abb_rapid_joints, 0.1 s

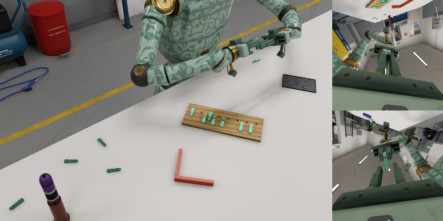R joints 57 46 -50 120 141 -40 -82, 446 -18 999, -1 100 2, -87 0 -49, 30. L joints 55 43 -50 116 140 -43 -84, 459 11 974, 0 -100 0, 87 0 50, 11. Torso joints 210. Base. Camera 1151 -1011 1704, -58 45 -68, 61 79 1
T_ROB_R: MoveAbsJ [57.1,46.4,-50.5,120.1,141.4,-40.0,-82.0], vmax, fine, tool0;
T_ROB_R: g_MoveTo 30.1;
T_ROB_L: MoveAbsJ [55.2,43.3,-50.5,115.7,139.8,-42.5,-83.5], vmax, fine, tool0;
T_ROB_L: g_MoveTo 10.9;
Set_torso [209.7];
Set_base [0.0,0.0,0.0];

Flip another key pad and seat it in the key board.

T_ROB_R: MoveAbsJ [58.0,45.3,-51.6,120.0,139.7,-38.8,-81.1], vmax, fine, tool0;
T_ROB_L: g_MoveTo 7.0;
Set_base [0.2,0.0,0.0];
